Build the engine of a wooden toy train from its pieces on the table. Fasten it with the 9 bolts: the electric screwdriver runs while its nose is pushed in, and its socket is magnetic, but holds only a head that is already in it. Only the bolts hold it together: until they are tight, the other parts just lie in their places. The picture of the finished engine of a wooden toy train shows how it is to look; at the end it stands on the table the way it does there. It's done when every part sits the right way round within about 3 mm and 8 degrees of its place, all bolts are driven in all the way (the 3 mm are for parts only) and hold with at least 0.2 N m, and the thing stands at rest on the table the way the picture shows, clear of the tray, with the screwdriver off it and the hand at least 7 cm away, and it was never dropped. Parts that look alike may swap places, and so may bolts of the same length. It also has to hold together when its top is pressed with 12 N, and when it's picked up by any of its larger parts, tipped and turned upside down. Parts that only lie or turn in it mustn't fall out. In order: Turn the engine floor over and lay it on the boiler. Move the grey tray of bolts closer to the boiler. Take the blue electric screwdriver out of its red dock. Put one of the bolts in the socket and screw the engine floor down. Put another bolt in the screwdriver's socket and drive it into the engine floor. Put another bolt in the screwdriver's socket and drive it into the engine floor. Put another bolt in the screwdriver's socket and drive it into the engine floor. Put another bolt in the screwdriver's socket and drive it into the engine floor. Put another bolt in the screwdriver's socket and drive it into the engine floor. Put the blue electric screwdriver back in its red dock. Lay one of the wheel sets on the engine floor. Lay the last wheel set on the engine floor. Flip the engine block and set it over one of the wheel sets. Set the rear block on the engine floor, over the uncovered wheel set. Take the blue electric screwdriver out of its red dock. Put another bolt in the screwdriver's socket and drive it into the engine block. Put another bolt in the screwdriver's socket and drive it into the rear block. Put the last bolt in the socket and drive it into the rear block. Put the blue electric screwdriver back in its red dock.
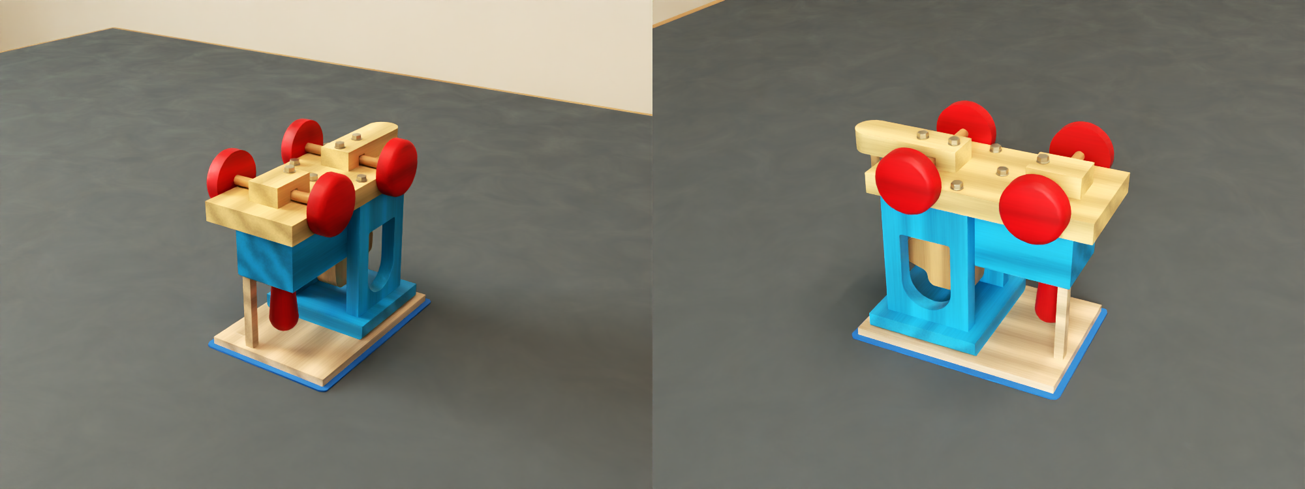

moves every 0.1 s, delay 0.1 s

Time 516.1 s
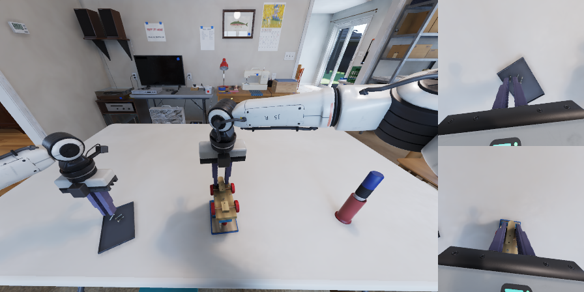C533 R501598341498599515599500511027e567517295 L405617324500600500600500505012e371553257

R501490498
R502484498
R504479498e503487494
R511476498500502501500
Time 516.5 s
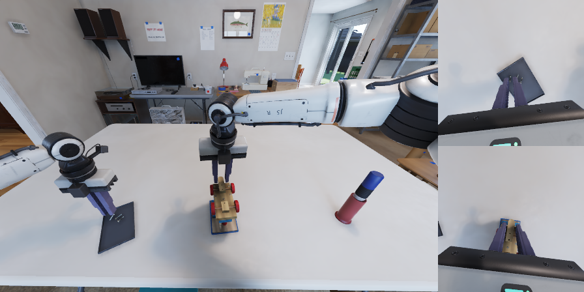C533 R501592340498599516599500511027e568513293 L405617324500600500600500505012e371553257

R521476497499503501500
R532481495498504500500
R539487494498505500525
R545490493497506500500
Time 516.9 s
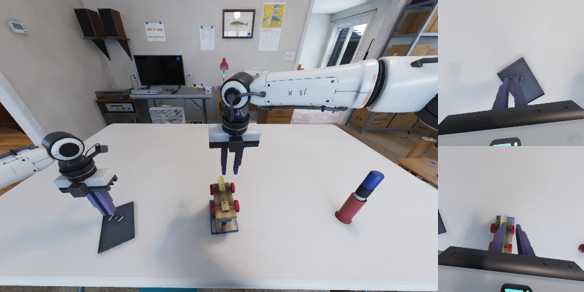C533 R512583339498599515600501506027e580508289 L405617324500600500600500505012e371553257

R548491493497506501500
R549490493497506500500
R548489493497506500500
R548489493497507500500e531498480
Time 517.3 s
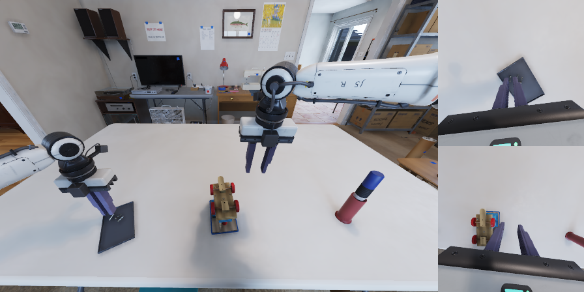C533 R533578336498599511600502497052e596508281 L405617324500600500600500505012e371553257

R549491492497507500500
R548491492497506499500
R548491493497506499500
R547489494498506500500
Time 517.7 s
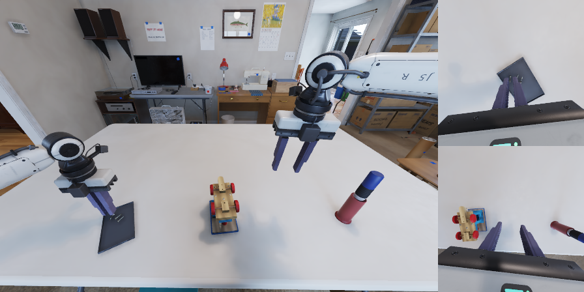C533 R554574332498600507599503487052e609510272 L405617324500600500600500505012e371553257

R547489493498506500500
R548489492497506499500e519503479
R549490491497506499500
R548490492498506499500
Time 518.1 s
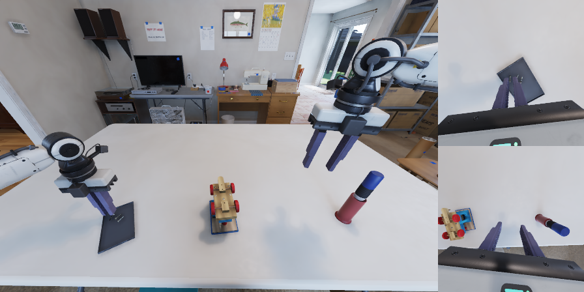C533 R575569329499600504598502478052e619512262 L405617324500600500600500505012e371553257

R548491492498507499500
R547491493497506499500
R546491493497505500500
R540494495498504500500e507502489
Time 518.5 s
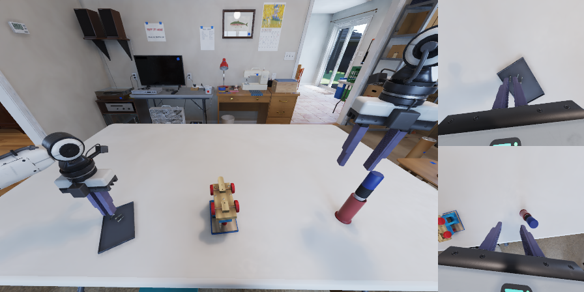C533 R596565326499600501595501469052e624516256 L405617324500600500600500505012e371553257

R532499497499503499500
R520503499
R510505500500501499500
R504504500
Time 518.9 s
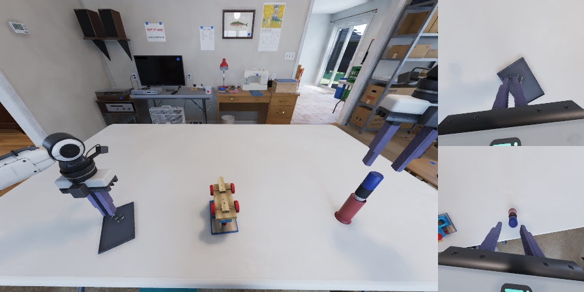C533 R608565324499600499594501466052e626517253 L405618324500600500600500505012e371553257

R501503500
hold
hold
hold
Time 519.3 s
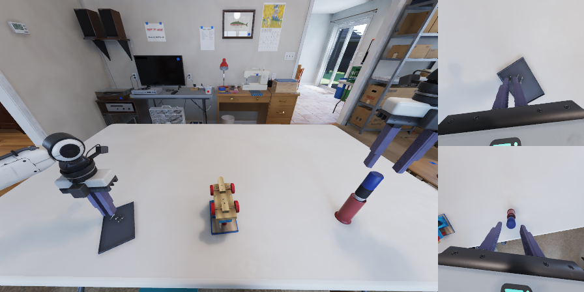C533 R609566324499600499594500465052e626517253 L405618324500600500600500505012e371553257

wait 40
R500502499
R500506499
R500511499
R500518499
